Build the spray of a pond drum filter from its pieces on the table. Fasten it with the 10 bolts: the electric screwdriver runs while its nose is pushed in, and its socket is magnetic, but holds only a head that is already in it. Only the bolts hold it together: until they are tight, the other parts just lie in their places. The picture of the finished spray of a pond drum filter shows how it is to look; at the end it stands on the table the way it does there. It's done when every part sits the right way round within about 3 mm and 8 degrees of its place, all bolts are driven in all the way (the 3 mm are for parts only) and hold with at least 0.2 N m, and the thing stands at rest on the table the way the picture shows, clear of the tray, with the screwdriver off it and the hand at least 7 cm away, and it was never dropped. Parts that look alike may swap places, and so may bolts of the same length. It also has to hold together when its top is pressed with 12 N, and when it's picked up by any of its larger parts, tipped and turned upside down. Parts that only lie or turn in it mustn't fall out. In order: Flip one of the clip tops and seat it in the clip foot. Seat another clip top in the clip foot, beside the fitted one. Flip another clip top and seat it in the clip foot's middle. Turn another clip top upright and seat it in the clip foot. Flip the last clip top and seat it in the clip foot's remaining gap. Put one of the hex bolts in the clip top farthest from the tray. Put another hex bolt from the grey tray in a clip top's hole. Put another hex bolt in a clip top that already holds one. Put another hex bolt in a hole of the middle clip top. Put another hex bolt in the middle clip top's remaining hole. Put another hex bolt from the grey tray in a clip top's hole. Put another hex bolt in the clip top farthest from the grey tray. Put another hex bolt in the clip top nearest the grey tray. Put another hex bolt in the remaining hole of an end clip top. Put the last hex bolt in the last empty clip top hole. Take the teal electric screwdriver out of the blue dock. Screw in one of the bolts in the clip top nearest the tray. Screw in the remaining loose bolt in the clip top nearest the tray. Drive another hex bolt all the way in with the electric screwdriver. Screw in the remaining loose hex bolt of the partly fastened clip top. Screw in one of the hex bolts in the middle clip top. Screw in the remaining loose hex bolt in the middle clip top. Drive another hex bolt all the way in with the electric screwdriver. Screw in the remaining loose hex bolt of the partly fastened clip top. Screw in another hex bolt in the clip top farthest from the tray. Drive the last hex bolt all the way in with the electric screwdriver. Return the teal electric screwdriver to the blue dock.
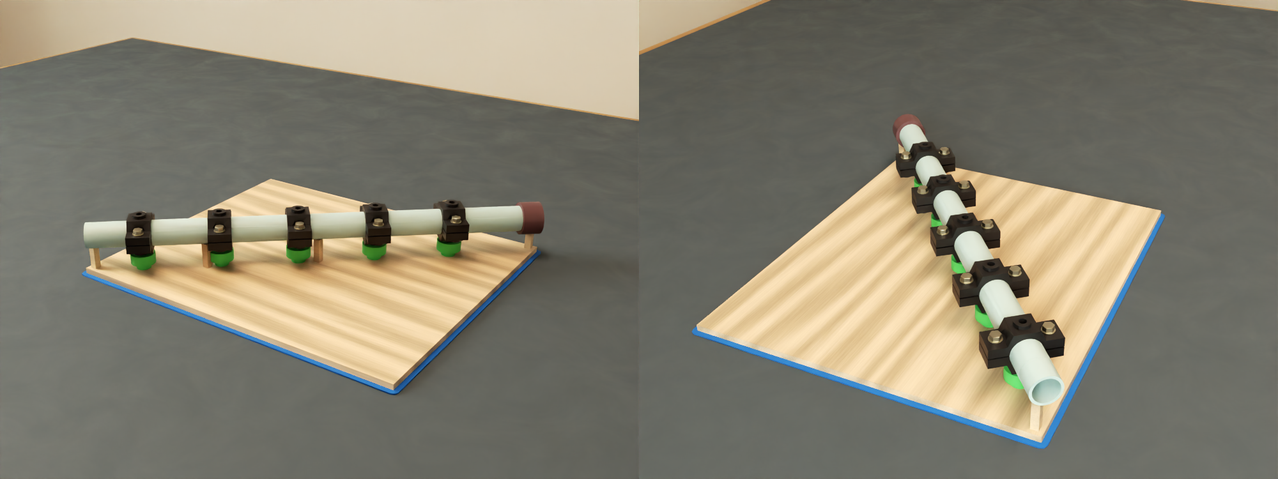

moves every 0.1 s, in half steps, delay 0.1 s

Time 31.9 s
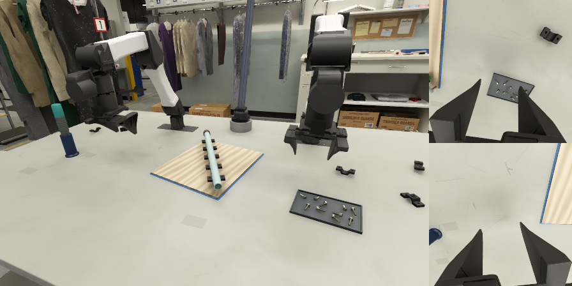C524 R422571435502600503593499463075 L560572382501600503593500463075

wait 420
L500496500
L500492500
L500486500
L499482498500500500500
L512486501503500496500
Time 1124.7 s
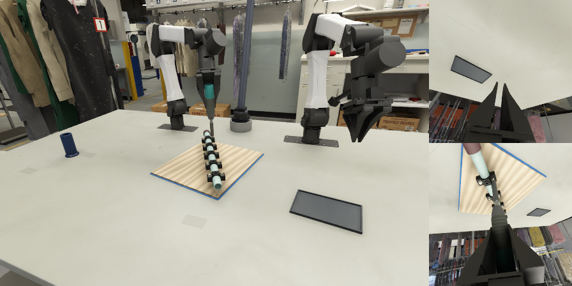C524 R498552447509574433600492505030 L592568390501592462600498498012

hold
hold
hold
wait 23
R506482489
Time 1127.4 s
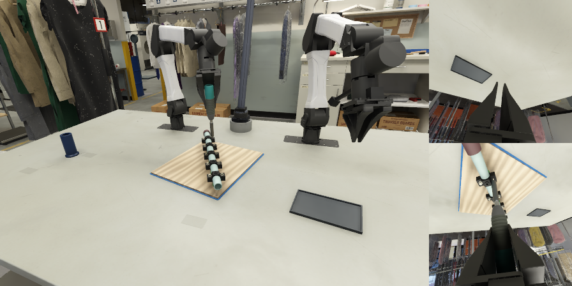C524 R498553447509574433600493505030 L592568390501592462600498498012

R505486491493500494500
R506490495496500497500
R504494498497500499500
R500498500497500499500
hold
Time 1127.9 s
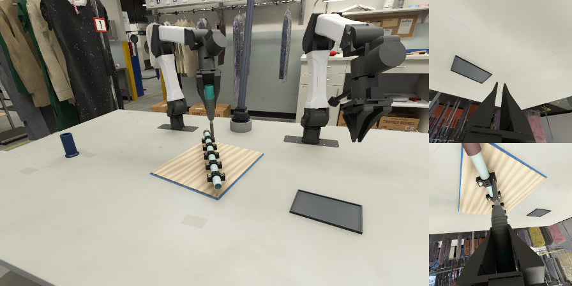C524 R498553447509574434600493505030 L592568390501592462600498498012

hold
R501498497500500500500
hold
hold
hold
R502498499
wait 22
R503494501493500499500
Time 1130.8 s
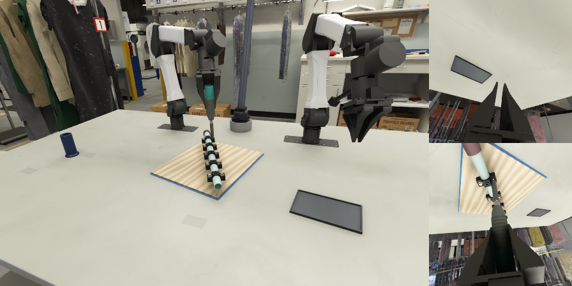C524 R498553447509574433600492505030 L592568390501592462600498498012

R504490503488502499500
R504490503487502500500
R503490501488502499500
R503490501488502499500
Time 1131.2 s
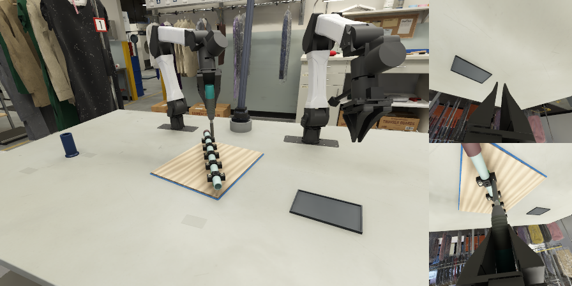C524 R498553448509571430600493505030 L592568390501592462600498498012

R503490501488502499500
R502490499488502499500
R501490497490502498500
hold
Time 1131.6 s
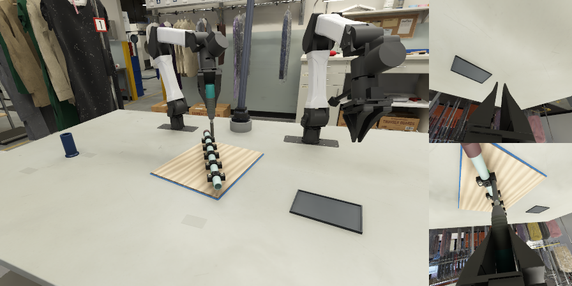C524 R498553450508568428600494506030 L592568390501592462600498498012

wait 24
R502490495
R503490496
R501494497495500498500
R497506504501500502500
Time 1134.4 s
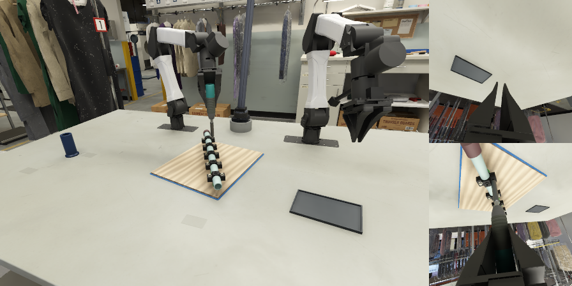C524 R498553450508568427600494505030 L592568390501592462600498498012

R491520513508498507500
R483536521515498513500
R477552531521496517500
R471566542526494523500
R466576549530494526500
R459580550533494529500
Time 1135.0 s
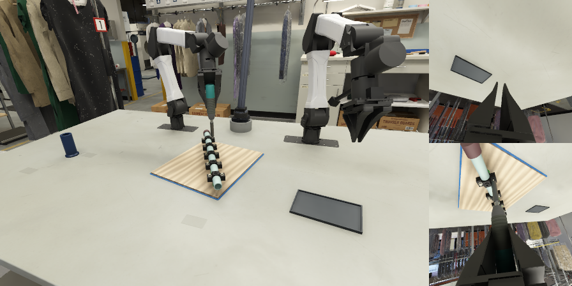C524 R498554451509569428600494506030 L592568390501592462600498498012

R457580554534494530500
R457584558537494531500
R451586561539494532500
R451590565540492534500
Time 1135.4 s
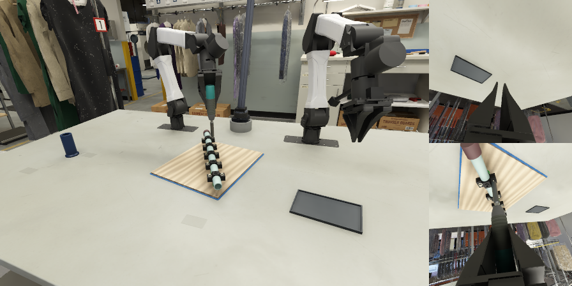C524 R498555451508569428600494506030 L592568390501592462600498498012

R450592568543492535500
R444596568544494537500
R444598573546492538500
R442600574
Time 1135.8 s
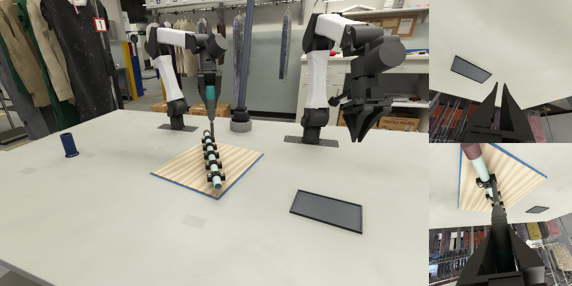C524 R498555451509569428600494507030 L592568390501592462600498498012

R443602576547492540500
hold
R439602573
hold
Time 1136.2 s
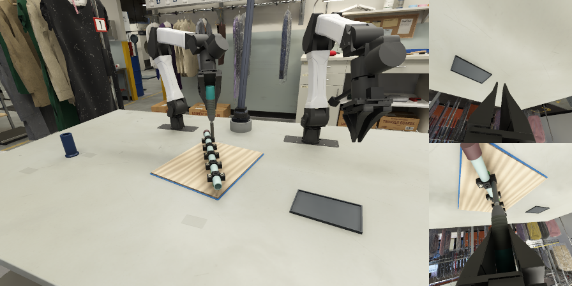C524 R498555451509569429600495507030 L592568390501592462600498498012

hold
R441602576
hold
hold
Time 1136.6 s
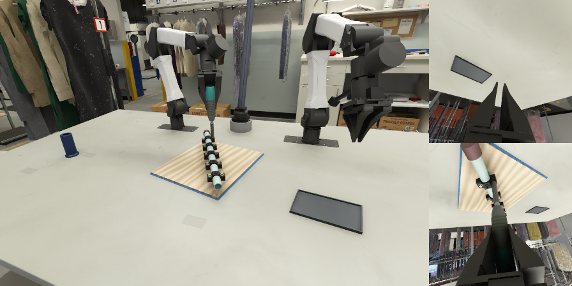C524 R499556451509569429600494507030 L592568390501592462600498498012

hold
R440602575
hold
hold
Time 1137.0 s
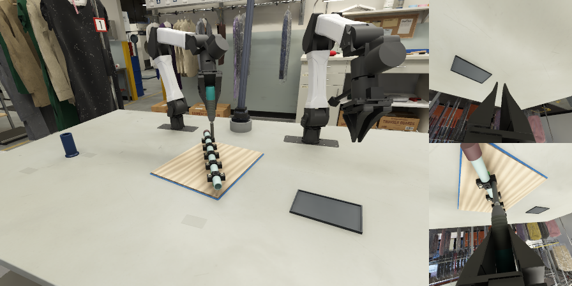C524 R498556451509569429600495507030 L592568390501592462600498498012

R441602576
hold
hold
hold
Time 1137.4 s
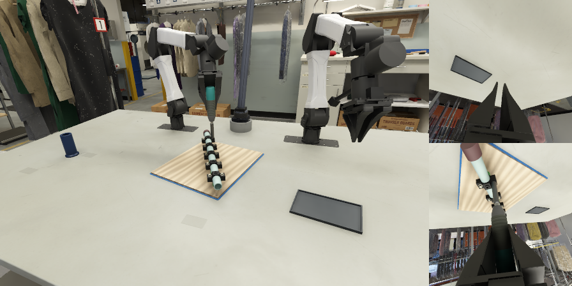C524 R499556451509569429600495507030 L592568390501592462600498498012

R440602575
R440600575
hold
hold
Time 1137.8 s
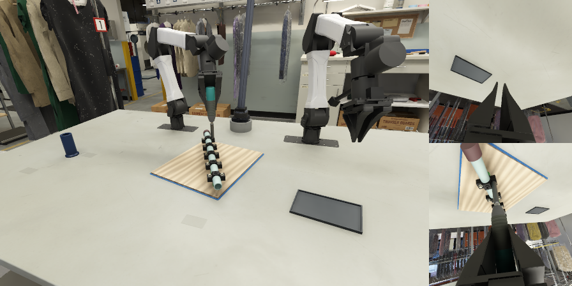C524 R498556451509569429600495507030 L592568390501592462600498498012

hold
hold
hold
hold
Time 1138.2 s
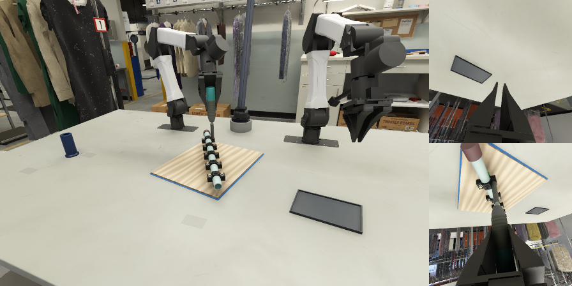C524 R498556451509570429600495507030 L592568390501592462600498498012

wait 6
R444590568543494535500
R455570554533496529500
R468550539523498520500
R478528524515500513500
R487510510508502507500
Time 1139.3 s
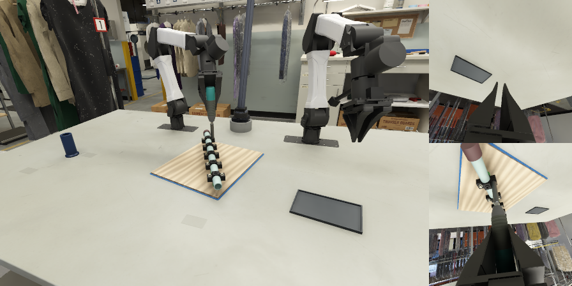C524 R499555450509568428600494507030 L592568390501592462600498498012

R496494502501502502500
R502478490494504496500
R508460485489502492500
R510444480486504489500
R512436483
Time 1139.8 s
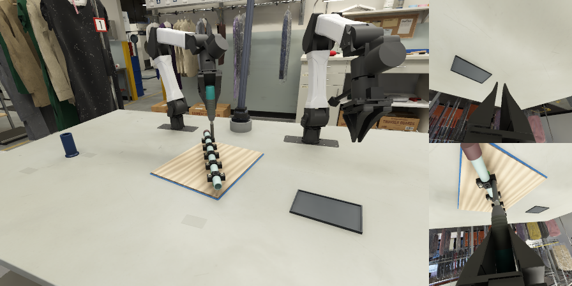C524 R498554450508568427600494506030 L592568390501592462600498498012

R510438484
R505458491493502494500
R502472495496502497500
hold
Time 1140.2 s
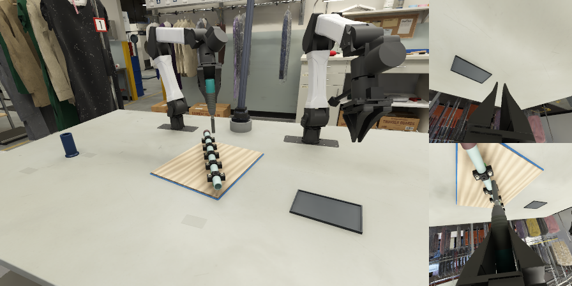C524 R498548449509566426600493506030 L592568390501592462600498498012

R509474491
hold
R507474488490502493500
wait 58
R502470481490504493500
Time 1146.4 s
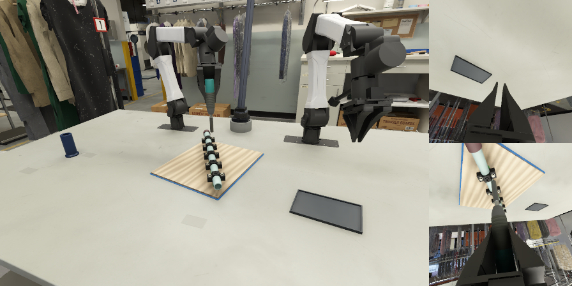C524 R498548450508568427600494505030 L592568390501592462600498498012

R494462472490506493500
R478456457492510493500
R461456441493518494500
R443460425491524495500
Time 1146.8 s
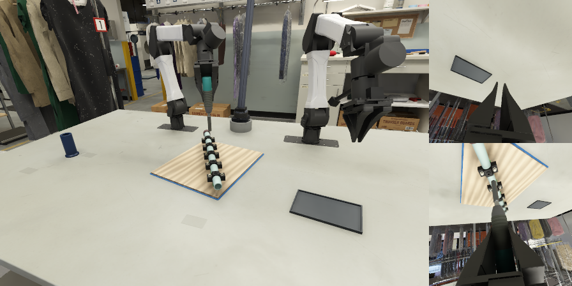C524 R494546446505569427600494501030 L592568390501592462600498498012

R428462417489526496500
R412462415489526496500
R406460418489526496500
R400460423489526496500
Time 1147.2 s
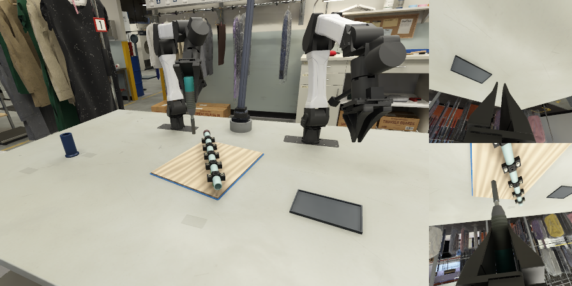C524 R478544433493569428599495485030 L592568390501592462600498498012

R394460430488526497500
R390462439487526500500
R387462447487526500500
R384462455487524500500
